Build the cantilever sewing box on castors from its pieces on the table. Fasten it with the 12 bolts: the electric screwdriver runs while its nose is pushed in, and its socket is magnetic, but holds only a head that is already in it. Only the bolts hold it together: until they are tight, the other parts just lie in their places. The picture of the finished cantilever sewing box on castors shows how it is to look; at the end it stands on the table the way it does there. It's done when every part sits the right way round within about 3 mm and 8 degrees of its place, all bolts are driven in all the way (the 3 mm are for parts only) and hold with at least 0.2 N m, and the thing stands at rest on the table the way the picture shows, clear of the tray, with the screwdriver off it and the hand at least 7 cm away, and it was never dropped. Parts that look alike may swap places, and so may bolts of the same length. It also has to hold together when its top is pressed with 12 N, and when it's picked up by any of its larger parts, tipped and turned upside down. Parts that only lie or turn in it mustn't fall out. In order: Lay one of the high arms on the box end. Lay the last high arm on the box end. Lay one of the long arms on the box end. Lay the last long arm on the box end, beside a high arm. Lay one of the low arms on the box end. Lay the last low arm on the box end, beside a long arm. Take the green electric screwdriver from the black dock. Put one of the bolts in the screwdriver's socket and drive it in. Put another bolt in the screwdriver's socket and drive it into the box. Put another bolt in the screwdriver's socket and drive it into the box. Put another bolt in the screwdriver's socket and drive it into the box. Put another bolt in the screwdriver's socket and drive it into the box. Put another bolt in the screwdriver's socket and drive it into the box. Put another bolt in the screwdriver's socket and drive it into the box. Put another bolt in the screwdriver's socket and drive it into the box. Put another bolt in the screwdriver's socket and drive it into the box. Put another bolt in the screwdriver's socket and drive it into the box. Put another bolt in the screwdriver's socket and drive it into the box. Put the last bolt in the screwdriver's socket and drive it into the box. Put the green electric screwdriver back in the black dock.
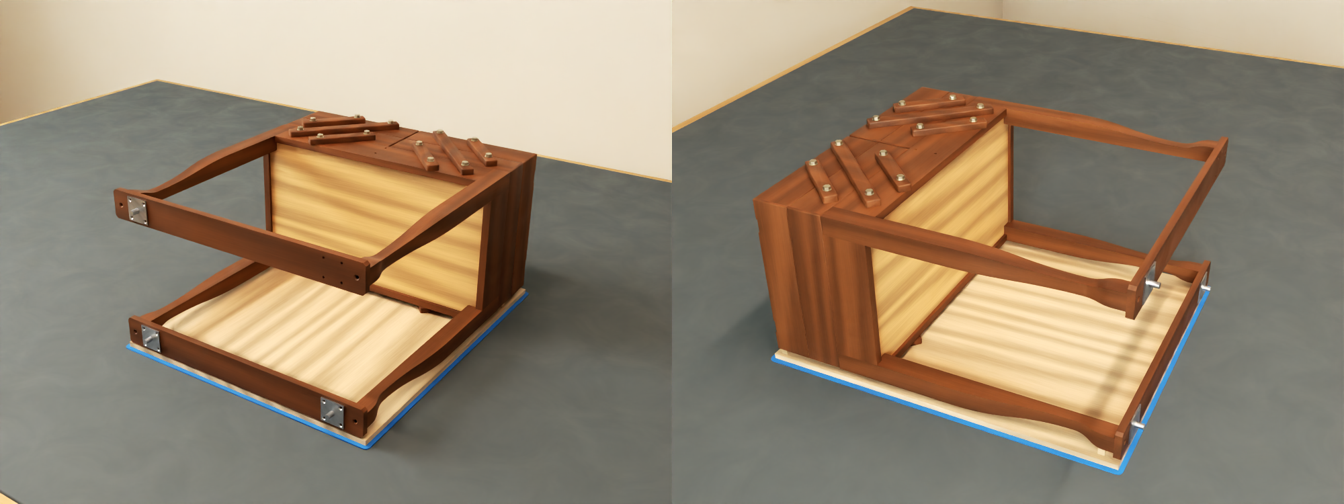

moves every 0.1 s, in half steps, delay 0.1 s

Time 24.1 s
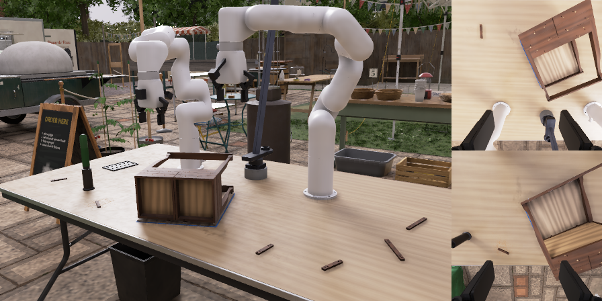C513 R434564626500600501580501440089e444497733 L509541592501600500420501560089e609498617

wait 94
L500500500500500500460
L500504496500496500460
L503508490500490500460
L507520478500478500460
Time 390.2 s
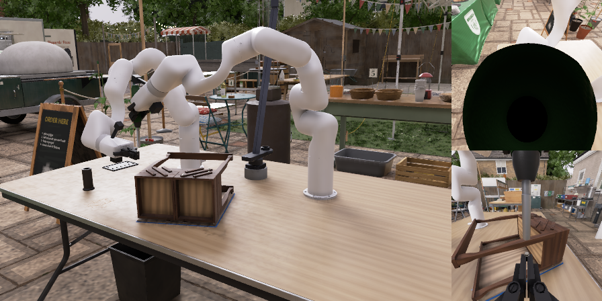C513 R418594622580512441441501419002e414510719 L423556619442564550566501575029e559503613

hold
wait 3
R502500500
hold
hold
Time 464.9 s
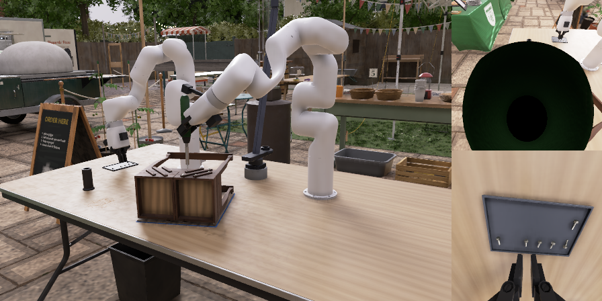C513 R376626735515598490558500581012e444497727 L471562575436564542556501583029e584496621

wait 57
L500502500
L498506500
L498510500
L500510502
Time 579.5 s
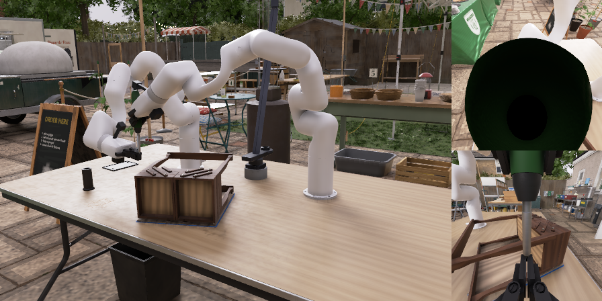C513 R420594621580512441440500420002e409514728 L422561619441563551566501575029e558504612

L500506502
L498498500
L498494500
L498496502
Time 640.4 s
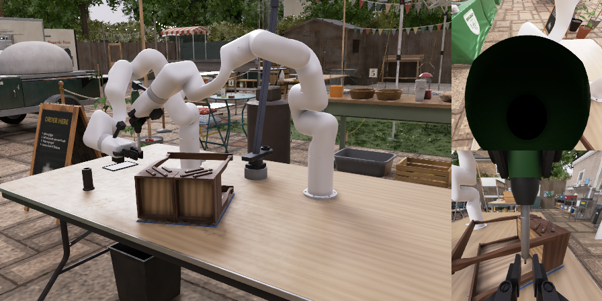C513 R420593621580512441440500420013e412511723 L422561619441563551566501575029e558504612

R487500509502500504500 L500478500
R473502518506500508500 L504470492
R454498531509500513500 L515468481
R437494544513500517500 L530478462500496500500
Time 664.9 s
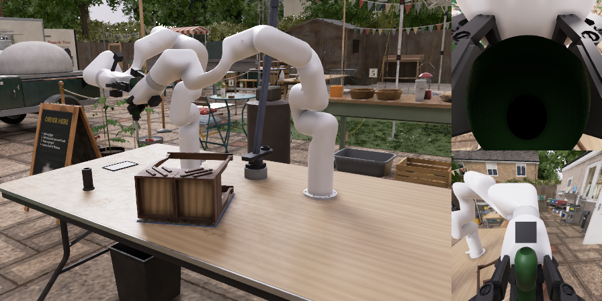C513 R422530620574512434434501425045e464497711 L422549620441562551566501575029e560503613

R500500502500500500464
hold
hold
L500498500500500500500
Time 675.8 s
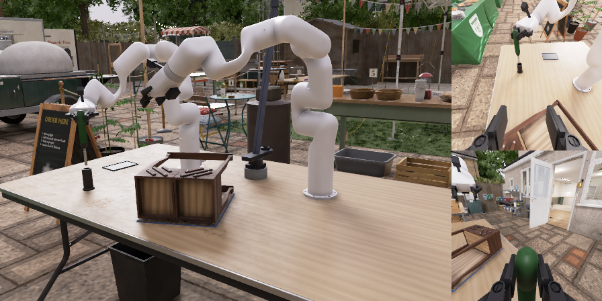C513 R358563658523511403403500477029e434500731 L439542604441562551566501575058e572498616

R500524502
R500536502
R502550502
R502556498
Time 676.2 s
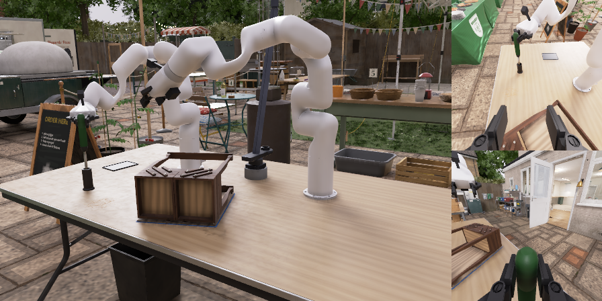C513 R358568658523511403403500477029e431501732 L439542604441562551566501575058e572498616

R500556500500502500500
R500556500
R500550500
R500538500
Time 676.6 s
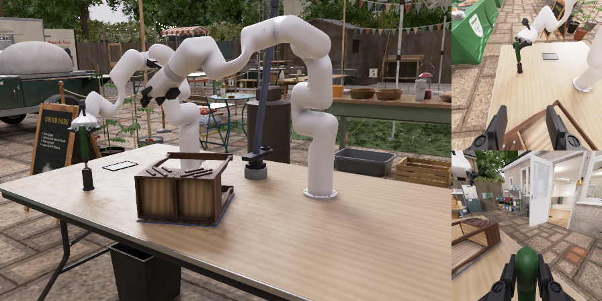C513 R358580658523511403403500477029e425504735 L439542604441562551566501575058e572498616

R498526500
R500520500
R500514498
R500508500
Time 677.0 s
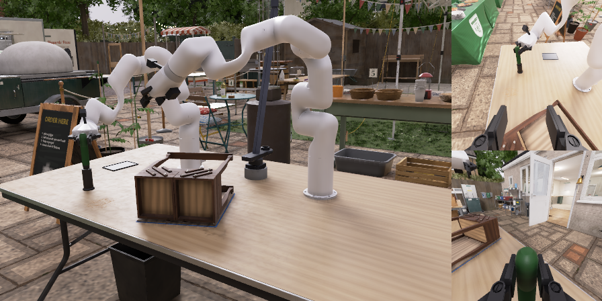C513 R358587658523511403403500477029e421507737 L439542604441562551566501575058e572498616

R500504498500500500529
R502504498
hold
hold
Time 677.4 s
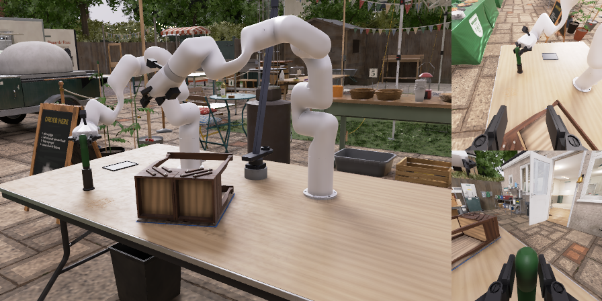C513 R358588658523511403403500477039e420507737 L439542604441562551566501575058e572498616

hold
hold
hold
hold
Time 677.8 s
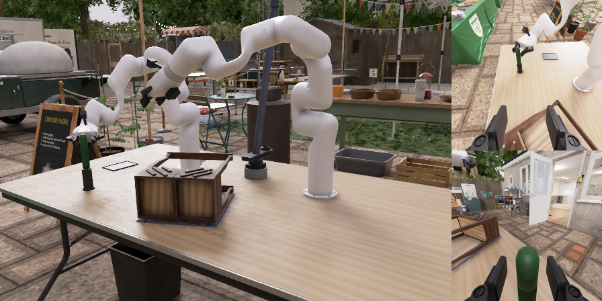C513 R358588658523511403403500477059e420507737 L439542604441562551566501575058e572498616

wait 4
R500500502
R497498512
R492498526
R485498547
R484498561e494510528
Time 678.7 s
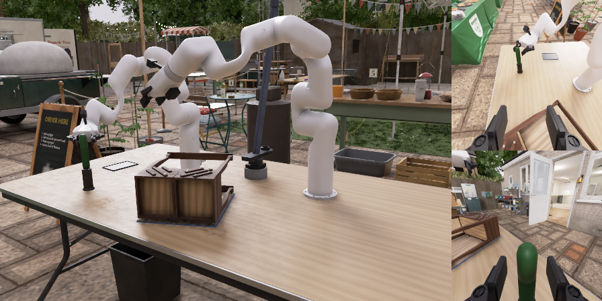C513 R357588661523511403403500477059e420507738 L439542604441562551566501575058e572498616

R480498573
R484496567
R487496553
R492498536
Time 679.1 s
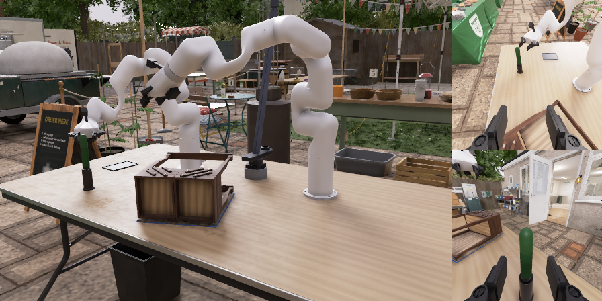C513 R354587675522511403402500478059e420509743 L440542604441562551566501575058e572498616

R497500516
hold
hold
hold
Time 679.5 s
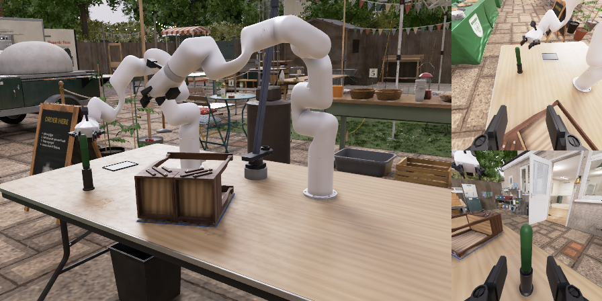C513 R353587679522511403403500478058e420509744 L439542604441562551566501575058e572498616

R500500500
hold
hold
hold
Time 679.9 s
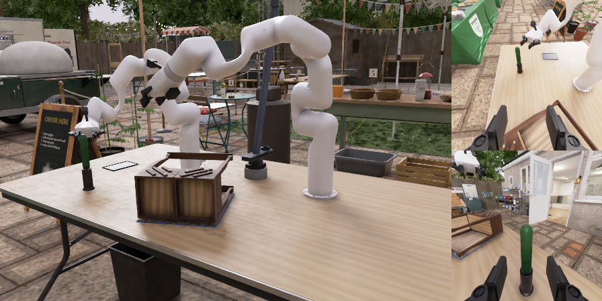C513 R353587679522511403403500477059e420510744 L439542604441562551566501575058e572498616

hold
hold
hold
hold
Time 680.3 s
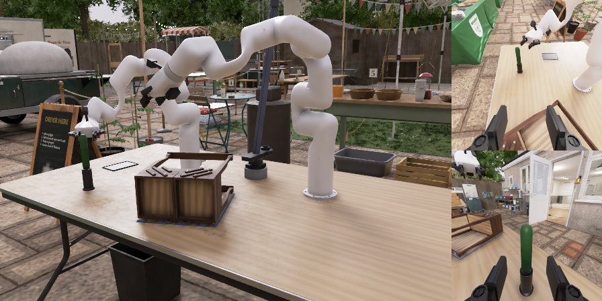C513 R353587679522511403403500477058e420510744 L439542604441562551566501575058e572498616

done
